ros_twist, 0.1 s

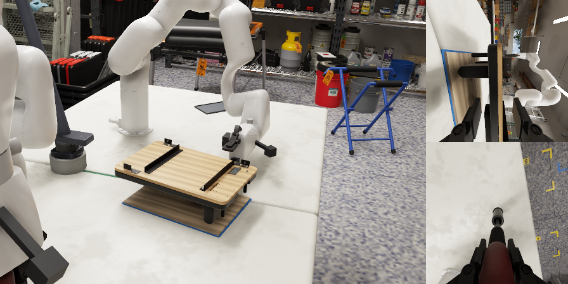R 370 -707 248, 4 0 -100, -27 -96 -1, 33. L 459 62 87, -13 -99 -2, -2 -2 100, 50. Camera 670 -1010 610, -22 89 -40, 96 26 5

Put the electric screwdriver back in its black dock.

right_twist: {linear: {x: -0.002, y: -0.003, z: -0.126}, angular: {x: 0.00, y: 0.00, z: 0.00}}
right_gripper: {position: 0.000}
left_twist: {linear: {x: 0.000, y: 0.000, z: 0.000}, angular: {x: 0.00, y: 0.00, z: 0.00}}
left_gripper: {position: 0.050}
